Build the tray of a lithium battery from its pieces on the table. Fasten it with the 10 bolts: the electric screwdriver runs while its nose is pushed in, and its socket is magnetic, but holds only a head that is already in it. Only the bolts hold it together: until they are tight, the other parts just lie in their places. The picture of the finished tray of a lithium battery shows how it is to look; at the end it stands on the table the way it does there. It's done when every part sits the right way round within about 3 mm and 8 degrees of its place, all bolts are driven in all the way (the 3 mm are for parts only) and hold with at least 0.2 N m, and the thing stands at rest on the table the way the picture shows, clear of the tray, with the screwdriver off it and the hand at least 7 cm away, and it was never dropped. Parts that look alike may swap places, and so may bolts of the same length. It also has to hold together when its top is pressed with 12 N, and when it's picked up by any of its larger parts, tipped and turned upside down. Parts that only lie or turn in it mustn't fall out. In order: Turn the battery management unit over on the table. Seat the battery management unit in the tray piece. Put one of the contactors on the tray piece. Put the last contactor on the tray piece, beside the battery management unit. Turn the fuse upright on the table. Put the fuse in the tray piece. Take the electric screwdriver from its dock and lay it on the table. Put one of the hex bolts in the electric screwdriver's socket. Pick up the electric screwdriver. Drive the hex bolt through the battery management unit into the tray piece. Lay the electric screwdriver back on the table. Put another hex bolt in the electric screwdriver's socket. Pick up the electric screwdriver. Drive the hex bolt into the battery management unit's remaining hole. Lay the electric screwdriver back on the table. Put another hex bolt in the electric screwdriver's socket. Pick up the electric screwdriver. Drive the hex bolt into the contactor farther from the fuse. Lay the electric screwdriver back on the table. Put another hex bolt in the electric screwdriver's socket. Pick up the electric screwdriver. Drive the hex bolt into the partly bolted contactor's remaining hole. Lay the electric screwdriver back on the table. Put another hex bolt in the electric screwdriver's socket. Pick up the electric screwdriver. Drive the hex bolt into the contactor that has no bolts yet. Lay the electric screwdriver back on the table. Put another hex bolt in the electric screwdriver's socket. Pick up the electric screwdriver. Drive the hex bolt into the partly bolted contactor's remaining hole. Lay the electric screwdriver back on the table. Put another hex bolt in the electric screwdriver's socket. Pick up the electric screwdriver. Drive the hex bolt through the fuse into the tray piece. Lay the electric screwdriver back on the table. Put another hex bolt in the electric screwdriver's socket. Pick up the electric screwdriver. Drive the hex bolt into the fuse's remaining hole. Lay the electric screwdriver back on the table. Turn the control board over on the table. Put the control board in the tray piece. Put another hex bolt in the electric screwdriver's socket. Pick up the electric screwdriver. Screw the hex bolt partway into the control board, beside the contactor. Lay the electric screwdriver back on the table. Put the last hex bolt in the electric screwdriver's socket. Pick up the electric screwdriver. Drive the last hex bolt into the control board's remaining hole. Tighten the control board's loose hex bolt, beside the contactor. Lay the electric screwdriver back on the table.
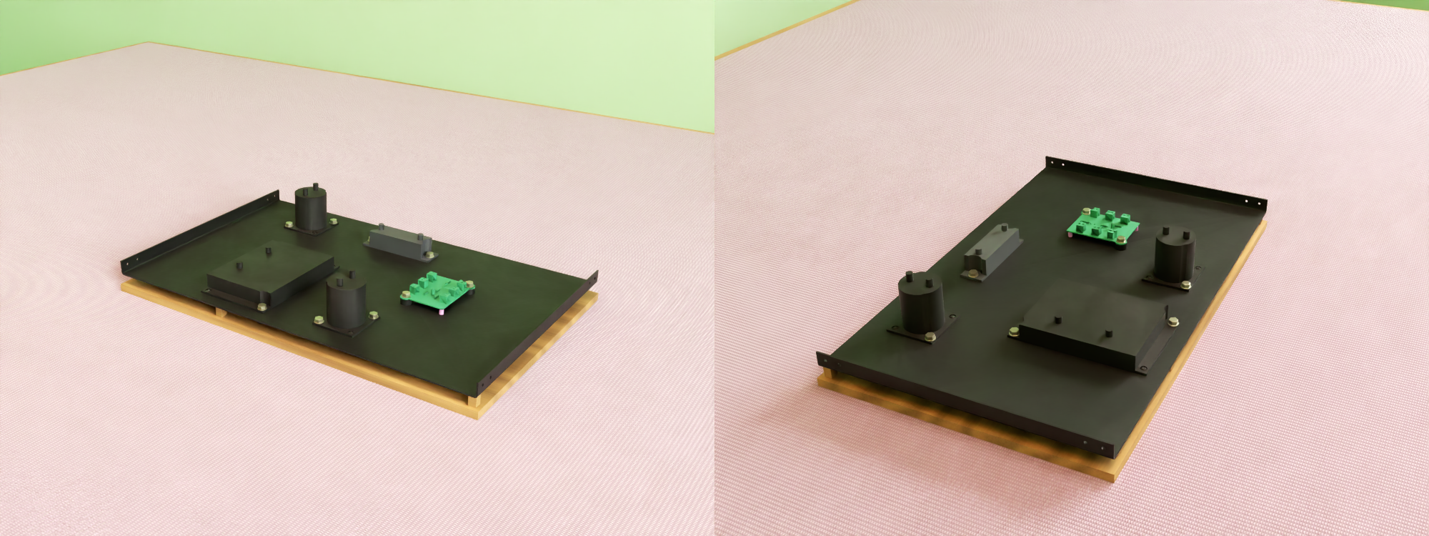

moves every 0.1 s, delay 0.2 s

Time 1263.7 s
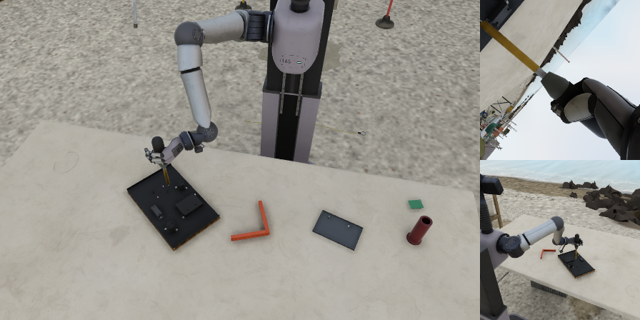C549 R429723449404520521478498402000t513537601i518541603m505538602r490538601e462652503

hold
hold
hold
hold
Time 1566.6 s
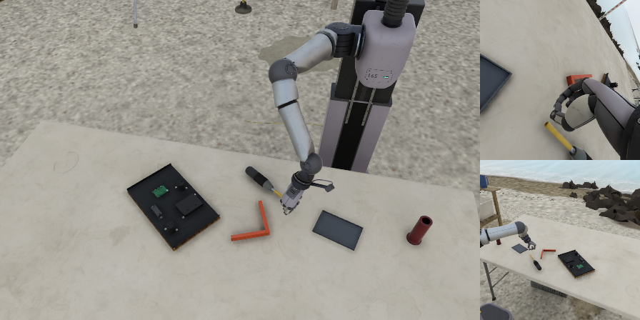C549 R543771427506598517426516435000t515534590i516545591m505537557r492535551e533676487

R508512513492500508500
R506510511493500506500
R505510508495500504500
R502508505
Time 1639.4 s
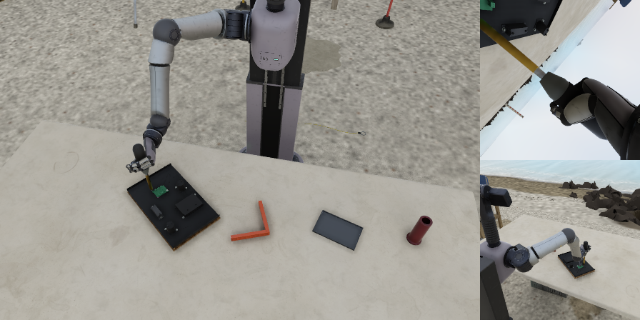C549 R410734442422519441560497420000t512534601i517538604m504534601r489539602e442660522

hold
hold
hold
hold
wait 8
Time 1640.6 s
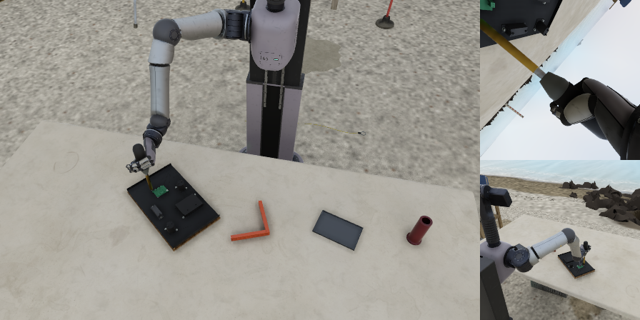C549 R410734442422519441560497420000t512534601i517538604m504534601r489539602e442660522

hold
hold
hold
hold
Rt505518493
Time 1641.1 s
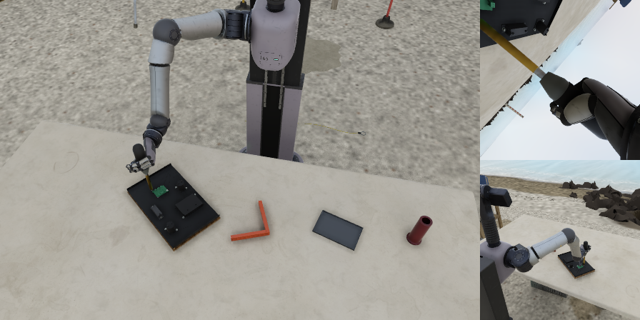C549 R410734442422519441560497420000t512534601i517538603m504534601r489539602e442660522

hold
hold
hold
hold
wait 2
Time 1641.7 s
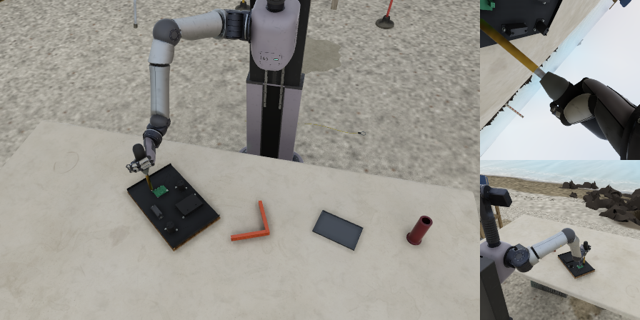C549 R410734442422519441560497420000t513534601i517538604m504534601r489539602e442660522

hold
hold
hold
hold
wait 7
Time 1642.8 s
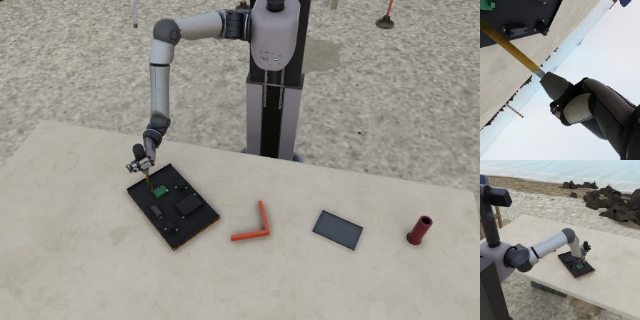C549 R410734442422519441560497420000t513534601i517538604m504534601r489539602e442660522

R501498501
R499499501
R498500502
R497502502
R497504502
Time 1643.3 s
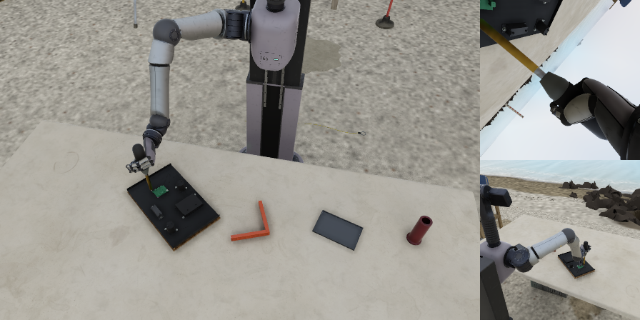C549 R409734442422519441560497420000t513534601i517538604m504534601r489539602e442661522

hold
hold
hold
hold
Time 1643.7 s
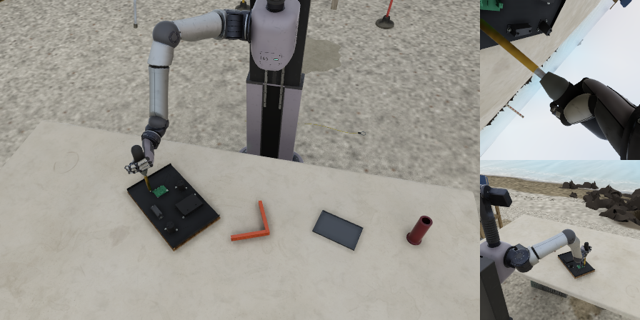C549 R408735442422519441560497420000t513534601i517538604m504534601r489539602e441662522

hold
Rt504518492
hold
hold
Rt504517493i497474481
Ri497473481
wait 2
Ri497474482
hold
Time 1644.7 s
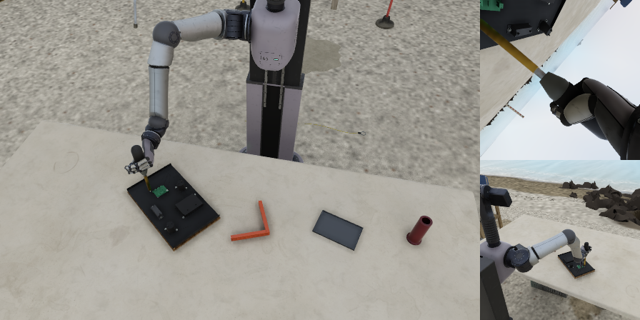C549 R408735442422519441560497420000t513534601i517538604m504534601r489539602e441662522

hold
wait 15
R503498501
R505499501
R506498501
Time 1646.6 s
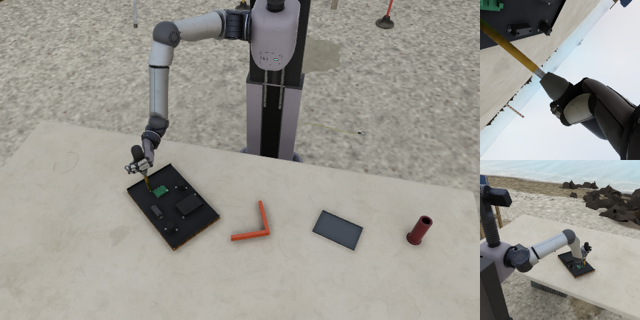C549 R408735442422519441560497420000t513534601i517538604m504534601r489539602e441662522

R507498501
R506498502
R506498502
R505499502
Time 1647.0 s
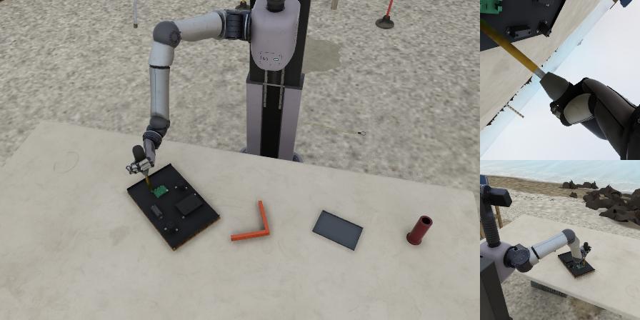C549 R409736443422519441560497420000t513534601i517538604m504534601r489539602e442662522

hold
hold
hold
hold
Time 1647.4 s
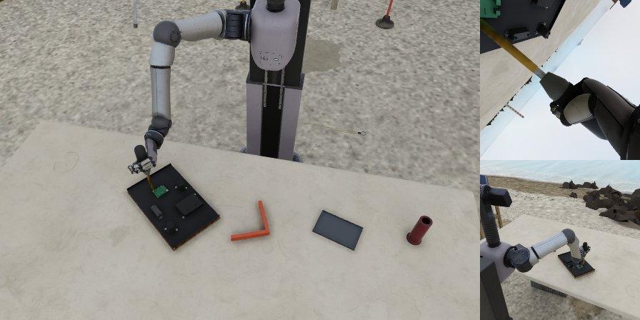C549 R411736443422519441560497420000t513534601i517538604m504534601r489539602e442662522

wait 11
R501499501
R502500501
hold
R502499500
hold
hold
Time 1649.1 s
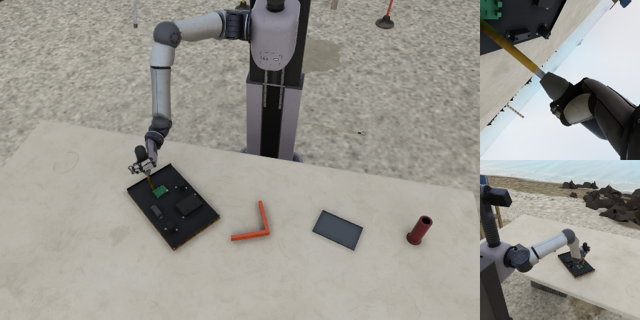C549 R411736443422519441560497420000t513534601i517538604m504534601r489539602e442662522

R502498501
hold
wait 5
R501498501
R501499502
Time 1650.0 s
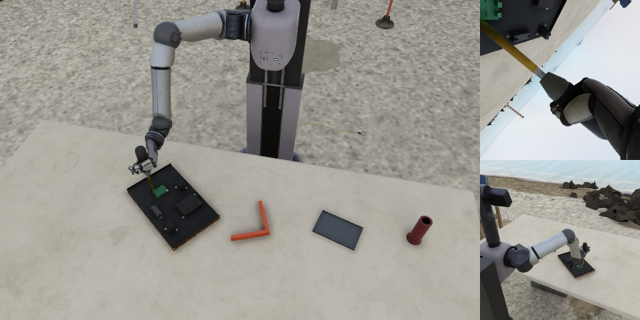C549 R411736443422519441560497420000t513534601i517538604m504534601r489539602e442662521

hold
hold
hold
R501498501
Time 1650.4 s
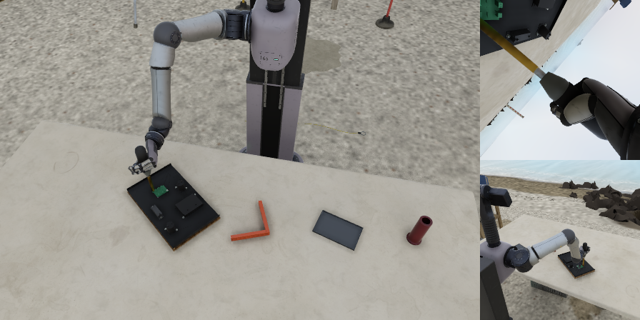C549 R411737443422519441560497420000t513534601i517538604m504534601r489539602e442662521

hold
hold
hold
hold
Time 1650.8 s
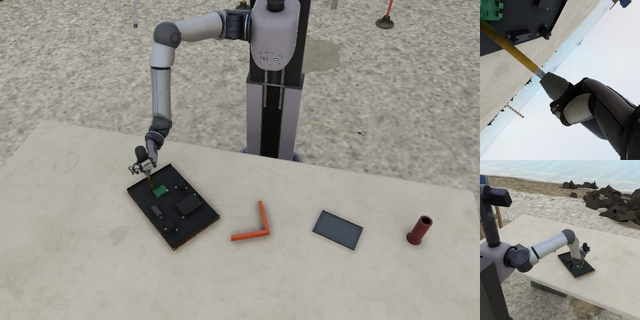C549 R410737443422519441560497420000t513534601i517538604m504534601r489539602e442662522

hold
hold
R502499500
R502500500
R502501500
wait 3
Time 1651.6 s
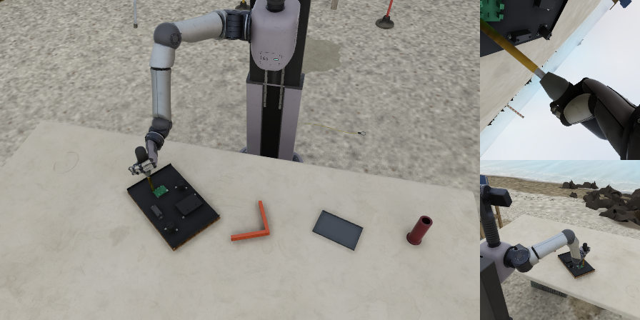C549 R411737443422519441560497420000t513534601i517538604m504534601r489539602e442663521

hold
hold
hold
hold
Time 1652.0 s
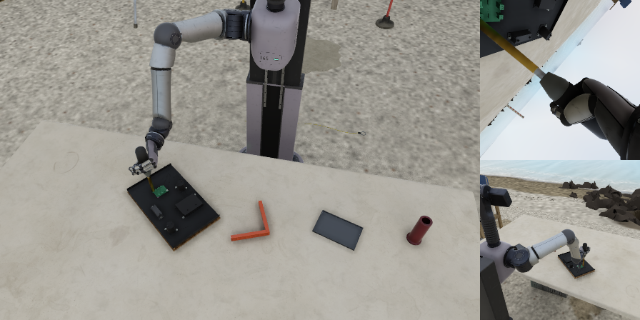C549 R411737443422519441560497420000t513534601i517538604m504534601r489539602e442663521

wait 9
R501498501
R501497501
R502497501
R502496501
hold
hold
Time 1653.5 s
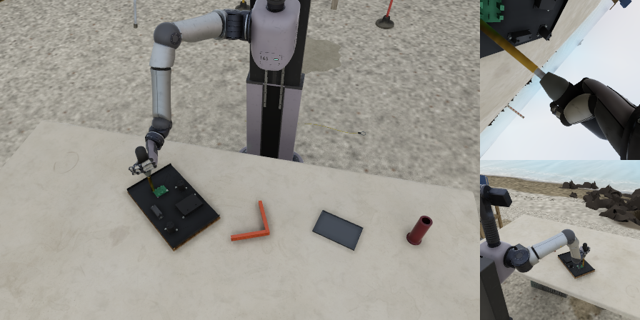C549 R411737443422519441560497420000t513534601i517538604m504534601r489539602e442662521

hold
hold
hold
hold
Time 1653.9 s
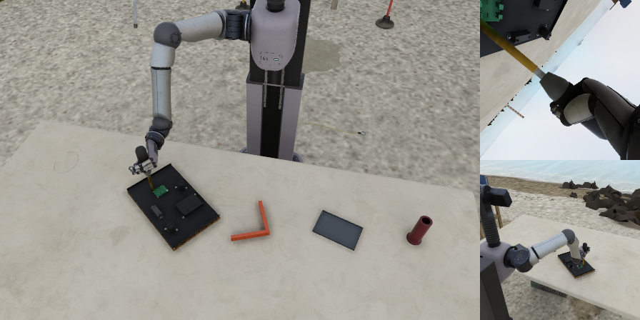C549 R411737443422519441560497420000t513534601i517538604m504534601r489539602e442662521

hold
hold
hold
hold
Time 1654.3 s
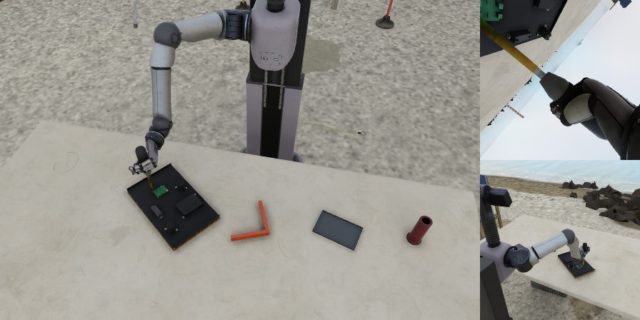C549 R411737443422519441560497420000t513534601i517538604m504534601r489539602e442662521

hold
hold
hold
hold
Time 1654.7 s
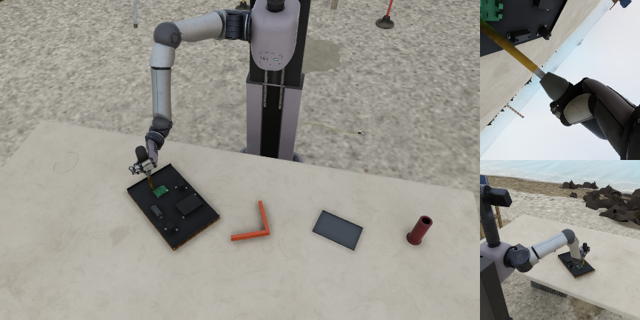C549 R411737443422519441560497420000t513534601i517538604m504534601r489539602e442662521

R502498500
R501499500
R501500499
R501501500
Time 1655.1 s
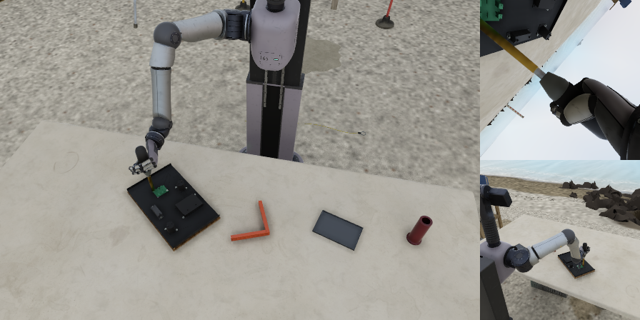C549 R411737443422519441560497420000t513534601i517538604m504534601r489539602e442662521

R502500500
hold
hold
hold
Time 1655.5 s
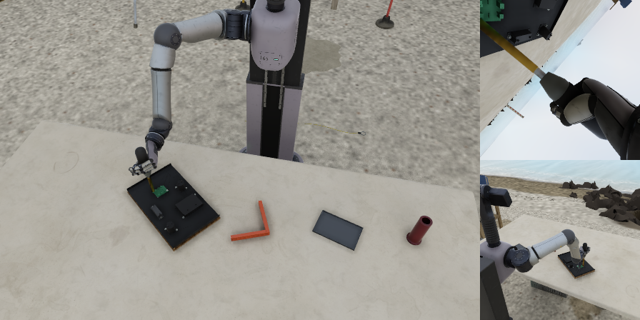C549 R411737442422519441560497420000t513534601i517538604m504534601r489539602e442663521

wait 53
Ri497474482
hold
hold
hold
hold
hold
hold
hold
hold
hold
hold
hold
hold
hold
hold
hold
hold
hold
hold
hold
hold
hold
hold
hold
R502499501499500501500
R505498502498500503500
R509498504497500505500
R511498505496500507500
R511498506497500507500
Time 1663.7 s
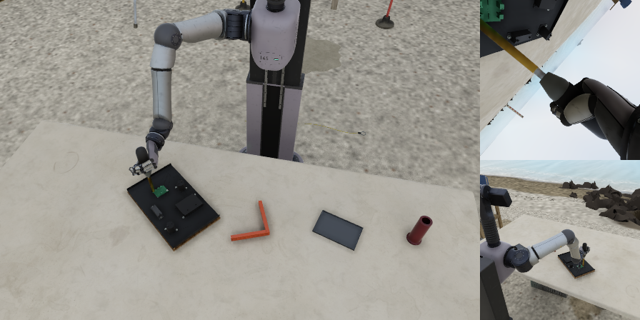C549 R412737443421517440560497420000t513534601i517538604m504534601r489539602e443663520

R508499505498500505500
R503499502499500502500
R497499499501500498500
R493500497502500495500
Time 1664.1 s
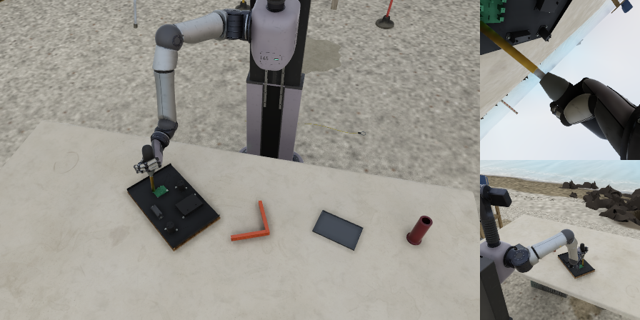C549 R415737444421509440560499420000t513534601i517538604m504534601r489539602e443664519

R491500495503500493500
R491501496503500493500
R495501497502500495500
R498500499
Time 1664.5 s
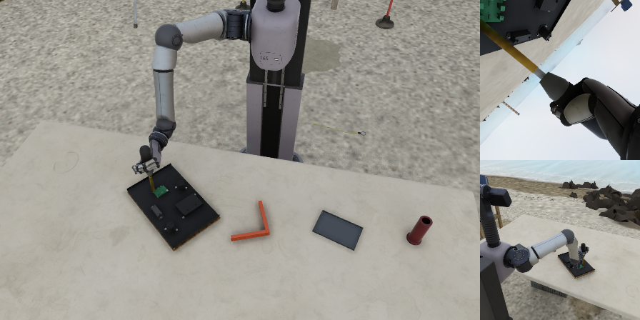C549 R412737443421515440560497420000t513534601i517538604m504534601r489539602e443663520

hold
hold
hold
hold
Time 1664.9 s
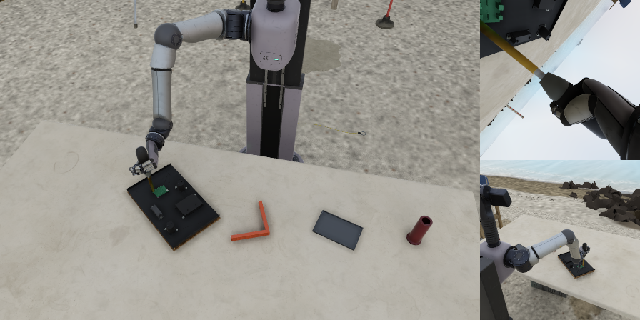C549 R411737443422519440560497420000t513534601i517538604m504534601r489539602e442663521

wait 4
R499499500
R497499499
R496500499
hold
R500501500
R501502500
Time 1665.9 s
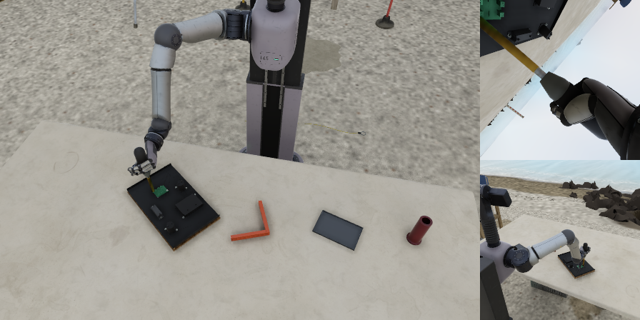C549 R410738442422519440560496420000t513534601i517538604m504534601r489539602e442664521

R501502500
R501502500
R501502500
hold
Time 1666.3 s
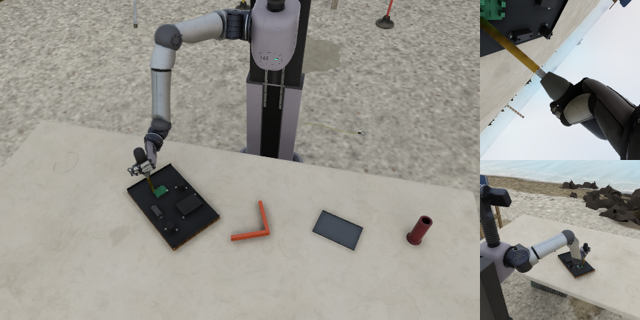C549 R410738442422519440560496420000t513534601i517538604m504534601r489539602e442664521

hold
hold
hold
hold
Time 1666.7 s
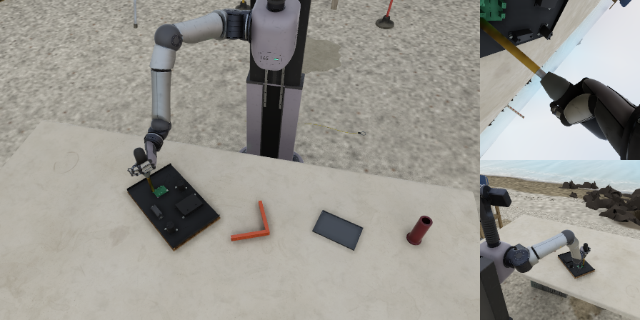C549 R410738442422519440560496420000t512534601i517538604m504534601r489539602e442664520

hold
hold
hold
hold
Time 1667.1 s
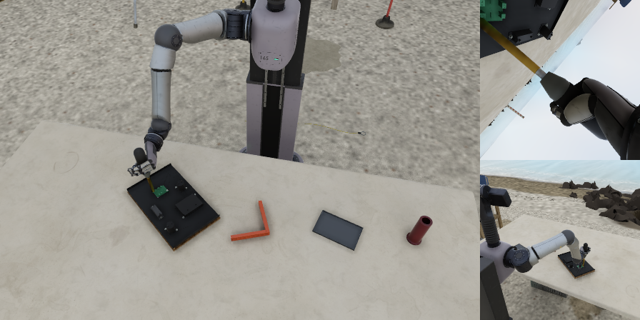C549 R410738442422519440560496420000t513534601i517538604m504534601r489539602e442664520

hold
hold
hold
hold
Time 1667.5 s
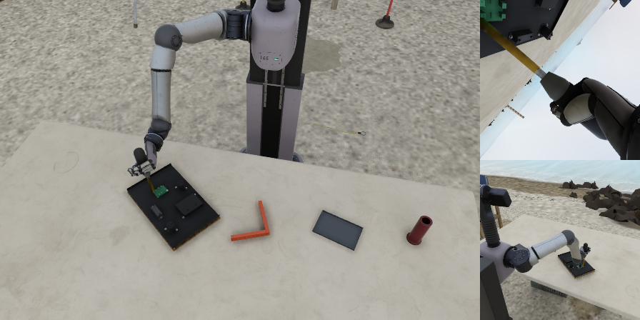C549 R410738442422519440560496420000t513534601i517538604m504534601r489539602e442664520

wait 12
R501501500
hold
R501501501
hold
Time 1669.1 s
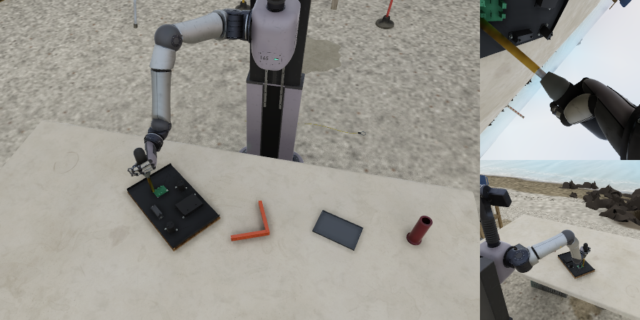C549 R410738442422519440560496420000t513534601i517538604m504534601r489539602e442664520

hold
hold
R501501500i497474482
hold
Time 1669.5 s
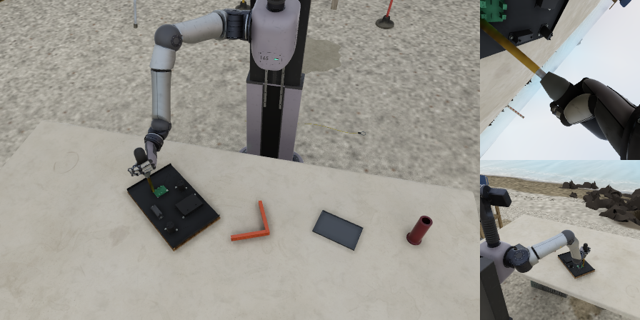C549 R410738442422519440560496420000t513534601i517538604m504534601r489539602e442664520

hold
hold
hold
hold
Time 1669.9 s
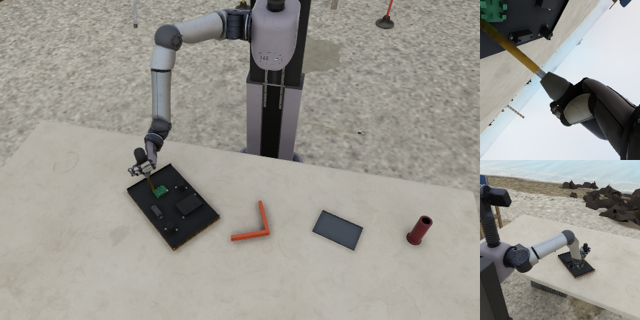C549 R410738442422519440560496420000t513534601i517538604m504534601r489539602e442664520

hold
hold
hold
hold
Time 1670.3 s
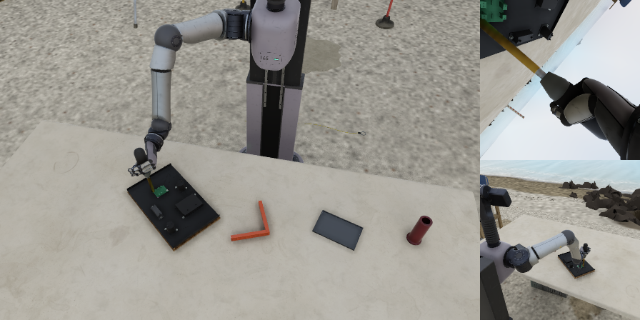C549 R410739442422519440560496420000t513534601i517538604m504534601r489539602e442664520

hold
hold
hold
hold
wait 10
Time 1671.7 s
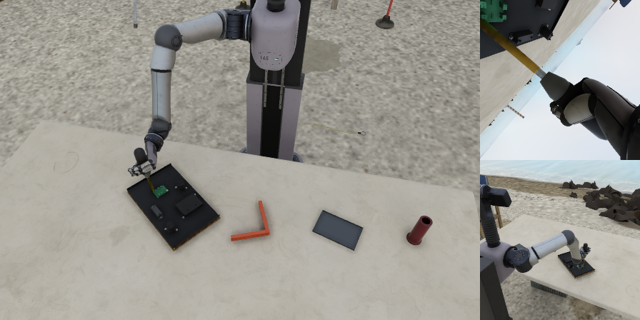C549 R410739442422519440560496420000t513534601i517538604m504534601r489539602e442664520

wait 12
R501502500
hold
hold
hold
R500502500
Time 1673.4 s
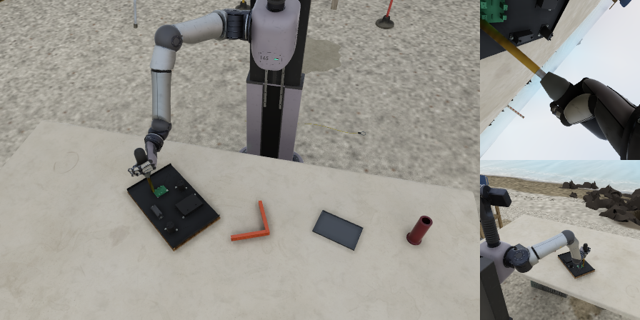C549 R410739442422519440560496420000t512534601i517538604m504534601r489539602e442665520

hold
hold
R501502500
hold
